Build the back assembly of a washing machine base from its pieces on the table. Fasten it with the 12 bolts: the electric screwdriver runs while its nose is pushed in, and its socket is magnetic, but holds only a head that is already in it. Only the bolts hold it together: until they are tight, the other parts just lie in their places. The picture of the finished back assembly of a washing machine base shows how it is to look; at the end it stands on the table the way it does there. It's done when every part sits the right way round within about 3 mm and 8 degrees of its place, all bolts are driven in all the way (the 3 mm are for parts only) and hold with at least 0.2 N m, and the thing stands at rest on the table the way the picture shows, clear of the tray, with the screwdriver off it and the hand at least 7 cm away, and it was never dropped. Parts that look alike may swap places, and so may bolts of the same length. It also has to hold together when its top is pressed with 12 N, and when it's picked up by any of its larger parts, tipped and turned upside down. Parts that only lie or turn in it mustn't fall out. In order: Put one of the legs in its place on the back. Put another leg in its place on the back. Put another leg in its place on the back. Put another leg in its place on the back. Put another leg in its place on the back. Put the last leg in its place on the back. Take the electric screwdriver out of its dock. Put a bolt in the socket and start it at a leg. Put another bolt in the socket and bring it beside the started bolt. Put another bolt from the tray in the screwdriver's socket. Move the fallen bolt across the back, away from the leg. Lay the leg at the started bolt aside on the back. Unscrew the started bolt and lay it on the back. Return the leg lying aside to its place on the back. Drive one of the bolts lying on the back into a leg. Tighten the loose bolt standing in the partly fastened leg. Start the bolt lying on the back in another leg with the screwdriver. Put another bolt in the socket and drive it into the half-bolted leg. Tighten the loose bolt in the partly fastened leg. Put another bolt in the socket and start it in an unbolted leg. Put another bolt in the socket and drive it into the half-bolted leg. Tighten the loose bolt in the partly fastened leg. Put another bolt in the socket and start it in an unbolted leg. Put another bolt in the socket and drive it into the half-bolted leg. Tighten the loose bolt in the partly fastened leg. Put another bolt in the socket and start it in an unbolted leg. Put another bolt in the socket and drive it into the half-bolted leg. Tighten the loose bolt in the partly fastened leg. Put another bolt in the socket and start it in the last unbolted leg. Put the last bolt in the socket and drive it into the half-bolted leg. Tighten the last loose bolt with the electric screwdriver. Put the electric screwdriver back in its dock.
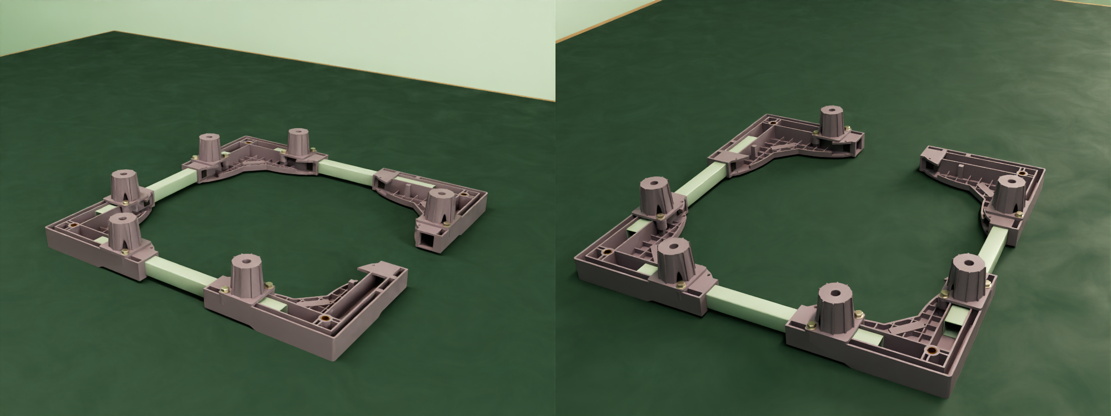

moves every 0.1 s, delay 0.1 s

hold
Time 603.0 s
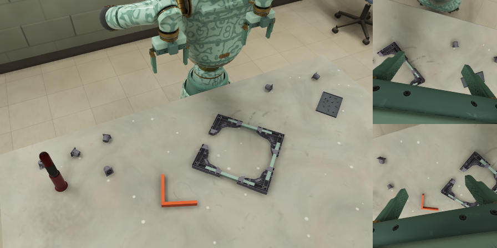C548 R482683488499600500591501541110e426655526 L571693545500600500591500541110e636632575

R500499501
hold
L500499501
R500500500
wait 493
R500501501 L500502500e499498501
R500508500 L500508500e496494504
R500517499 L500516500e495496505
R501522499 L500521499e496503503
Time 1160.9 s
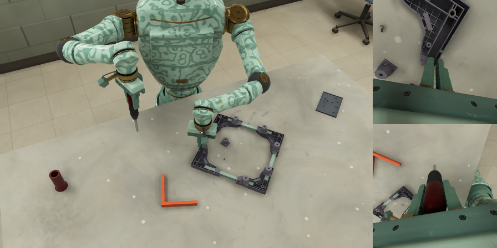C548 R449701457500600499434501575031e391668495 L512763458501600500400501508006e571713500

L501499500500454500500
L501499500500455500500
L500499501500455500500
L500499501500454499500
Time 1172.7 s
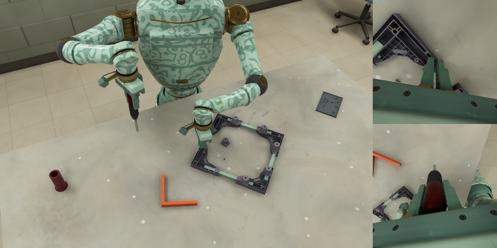C548 R449701457500600499434501575031e391668495 L513763458500600500476500597006e569717502

hold
L500499501500497500500
L500499501500481500500
L500499501500464500500
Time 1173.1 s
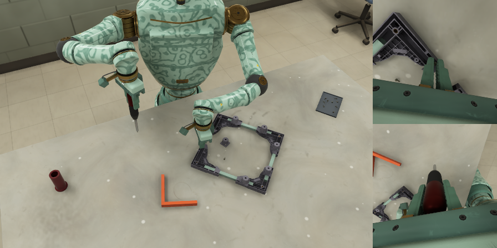C548 R449701457500600499434501575031e391668495 L513763458500600500471500596006e569717502

L500499501500456500500
L500499501500454500500e501496499
L501499501500454500500
L501499501500454500500
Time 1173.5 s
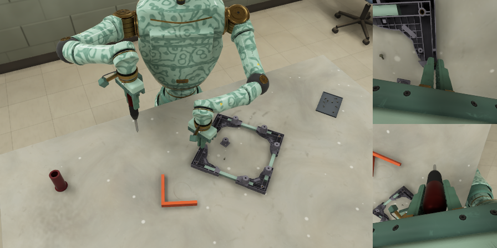C548 R449701457500600499434501575031e391668495 L512763459500600500418500557006e570715501

L501499500500454500500
L500499500500454500500
L501499501500454499500
L501499501500454499500
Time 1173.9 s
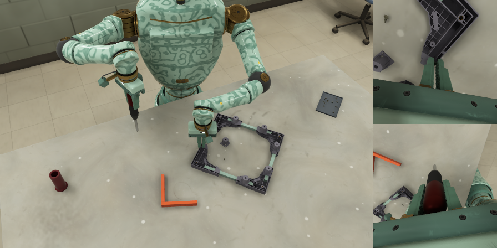C548 R449701457500600499434501575031e391668495 L512763458500600500400500491006e571712500

L500499501500454500500
L500499501500455500500
L500499501500455500500
L500499501500455500500
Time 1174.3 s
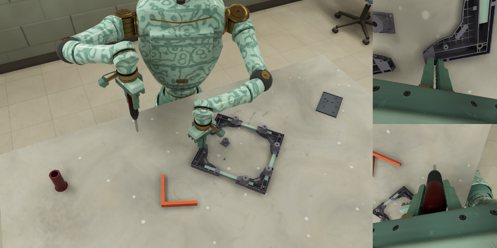C548 R449701457500600499434501575031e391668495 L512763458500600501430501429006e572709499

L500499500500455500500
L500499500500454500500
L501499501500454500500
L501499501500454500500
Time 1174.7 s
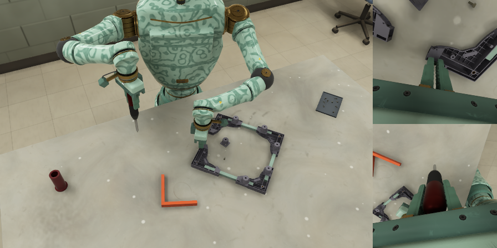C548 R449701457500600499434501575031e391668495 L512763457500600501491501400006e572705498

L500499500500454500500
L500499500500454500500
L500499500500454500500e500496498
L500499501500454500500
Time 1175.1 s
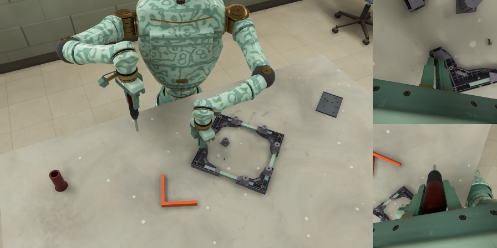C548 R449701457500600499434501575031e391668495 L512763457500600500558501419006e573702497

L500499501500455500500
L500499501500455500500
L500499501500454500500
L500498501500454500500
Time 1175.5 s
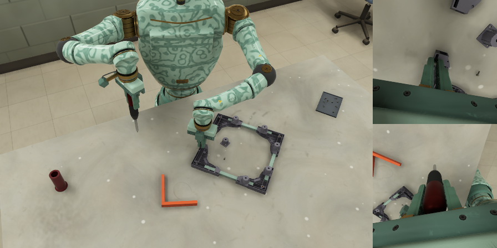C548 R449701457500600499434501575031e391668495 L513763457500600500597500474006e573699496

L500498500500454500500
L500498500500455500500
L500499501500454500500
L500499501500457500500
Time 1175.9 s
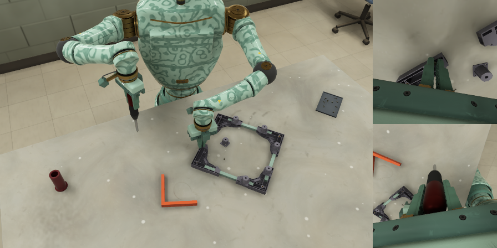C548 R449701457500600499434501575031e391668495 L513763457500600500591500542006e573696495

L500499501500474500500
hold
L500498500499499500500
hold
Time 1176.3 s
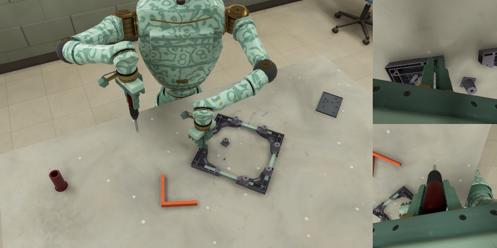C548 R449701457500600499434501575031e391668495 L513763457500600500572500569006e572693495

L500497501
hold
hold
hold
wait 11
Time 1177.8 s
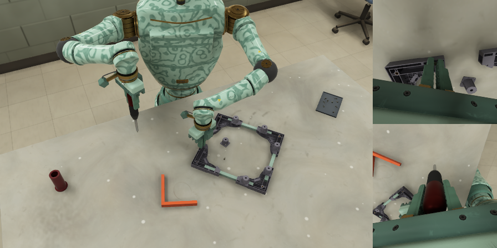C548 R449701457500600499434501575031e391668495 L513763457500600499572500569006e573693495

hold
hold
hold
hold
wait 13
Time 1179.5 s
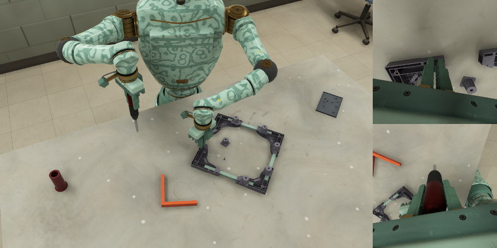C548 R449701457500600499434501575031e391668495 L513763457500600499572500569006e573693495

hold
hold
hold
hold
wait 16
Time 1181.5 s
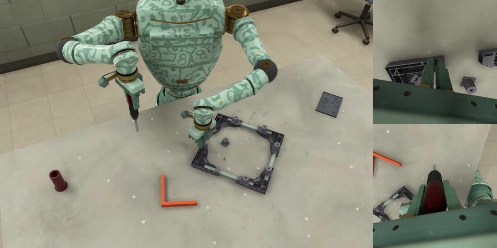C548 R449701457500600499434501575031e391668495 L513763457500600499572500569006e573693495

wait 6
L499499501
L499500501
hold
hold
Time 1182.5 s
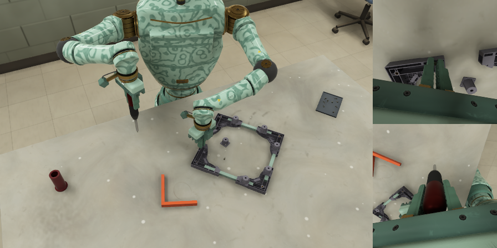C548 R449701457500600499434501575031e391668495 L513763457500600499572500569006e573693495

L500499501500500501510
hold
L501499501500500500500
hold
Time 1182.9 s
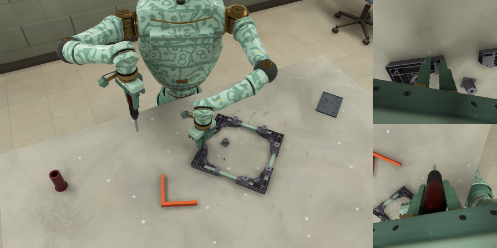C548 R449701457500600499434501575031e391668495 L513763457499600500572501569016e573693495

L500499500
hold
hold
hold
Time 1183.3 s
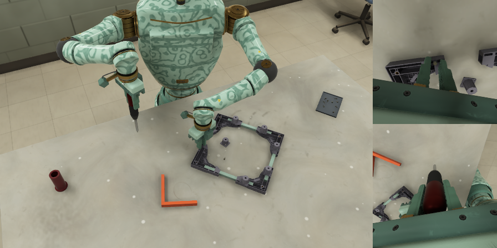C548 R449701457500600499434501575031e391669495 L513763457500600500572501569016e573693495

L500500501500505500500
L500500501500524500500
L500499501500544500500
L500499501500552500500
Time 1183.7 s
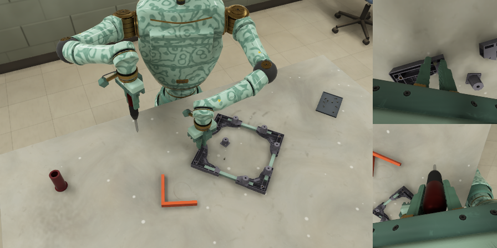C548 R449701457500600499434501575031e391669495 L513763457499600500587501549016e573694495

L500500501500553500500
L500499500500552500500
L501499500500553500500
L500499500500553500500
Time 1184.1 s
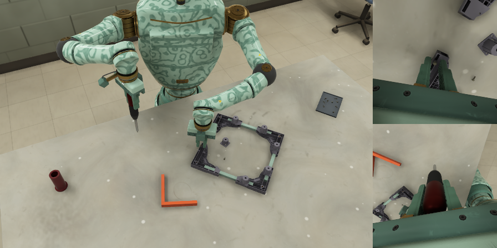C548 R449701457500600499434501575031e391669495 L512763457499600501596501471016e573698496

L500500501500552500500
L500500501499552500500
L500500501499553500500
L501499501500553500500
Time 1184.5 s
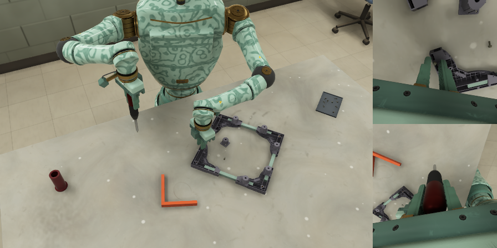C548 R449701457500600499434501575031e391668495 L512763457499600501546501411016e573702497

L500499501500553500500
L500499500499553500500
L500500500500553500500
L500500501500553500500
